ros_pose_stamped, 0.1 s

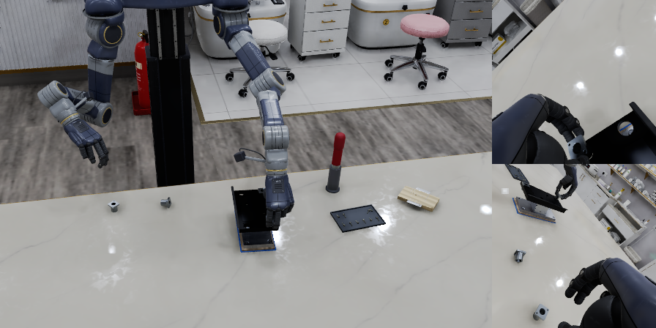R 423 -270 164, 14 12 -98, 76 63 18, 30, tips 15 24 125, 24 70 126, 6 69 126, -10 41 66, -21 39 59. L 725 208 112, -17 1 -99, -98 8 17, 21, tips 15 -27 124, 24 -64 126, 7 -64 125, -10 -43 56, -22 -42 51. Base. Camera 1909 -132 1149, -80 18 -57, 20 98 2
right_pose: {position: {x: 0.4231, y: -0.2696, z: 0.1637}, orientation: {x: 0.424, y: 0.901, z: 0.084, w: 0.036}}
right_gripper: {position: 0.0302}
right_thumb: {thumb_x: 0.0149, thumb_y: 0.0243, thumb_z: 0.1246}
right_index: {index_x: 0.0239, index_y: 0.0697, index_z: 0.1260}
right_middle: {middle_x: 0.0060, middle_y: 0.0692, middle_z: 0.1257}
right_ring: {ring_x: -0.0100, ring_y: 0.0405, ring_z: 0.0660}
right_little: {little_x: -0.0214, little_y: 0.0391, little_z: 0.0593}
left_pose: {position: {x: 0.7251, y: 0.2076, z: 0.1124}, orientation: {x: 0.677, y: -0.731, z: -0.059, w: 0.059}}
left_gripper: {position: 0.0214}
left_thumb: {thumb_x: 0.0154, thumb_y: -0.0274, thumb_z: 0.1242}
left_index: {index_x: 0.0236, index_y: -0.0636, index_z: 0.1256}
left_middle: {middle_x: 0.0066, middle_y: -0.0640, middle_z: 0.1253}
left_ring: {ring_x: -0.0098, ring_y: -0.0427, ring_z: 0.0558}
left_little: {little_x: -0.0216, little_y: -0.0420, little_z: 0.0508}
base: {forward: 0.0000, left: 0.0000, turn_left: 0.000}

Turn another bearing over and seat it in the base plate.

right_pose: {position: {x: 0.4233, y: -0.2695, z: 0.1637}, orientation: {x: 0.424, y: 0.901, z: 0.084, w: 0.036}}
right_gripper: {position: 0.0300}
right_thumb: {thumb_x: 0.0148, thumb_y: 0.0244, thumb_z: 0.1245}
right_middle: {middle_x: 0.0060, middle_y: 0.0691, middle_z: 0.1256}
right_ring: {ring_x: -0.0101, ring_y: 0.0404, ring_z: 0.0656}
right_little: {little_x: -0.0209, little_y: 0.0392, little_z: 0.0596}
left_pose: {position: {x: 0.7223, y: 0.2081, z: 0.1128}, orientation: {x: 0.679, y: -0.733, z: -0.030, w: 0.035}}
left_gripper: {position: 0.0064}
left_thumb: {thumb_x: 0.0168, thumb_y: -0.0443, thumb_z: 0.1195}
left_index: {index_x: 0.0228, index_y: -0.0543, index_z: 0.1226}
left_middle: {middle_x: 0.0060, middle_y: -0.0562, middle_z: 0.1224}
left_ring: {ring_x: -0.0099, ring_y: -0.0421, ring_z: 0.0559}
left_little: {little_x: -0.0213, little_y: -0.0420, little_z: 0.0509}
